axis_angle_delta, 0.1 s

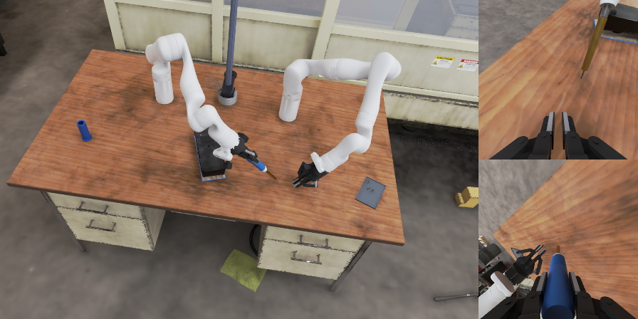R 553 180 974, -16 59 -79, -50 -74 -45, 30. L 522 397 819, 18 -61 -77, -89 -44 13, 10. Camera 1488 198 2151, -62 -4 -79, -14 99 5

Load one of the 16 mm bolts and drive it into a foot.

right position: -3.8 -2.9 1.9; rotation: -0.88 0.14 -0.46 6.6; gripper: 0.0
left position: -0.6 2.4 0.1; rotation: -0.05 0.57 0.82 15.8; gripper: 1.3
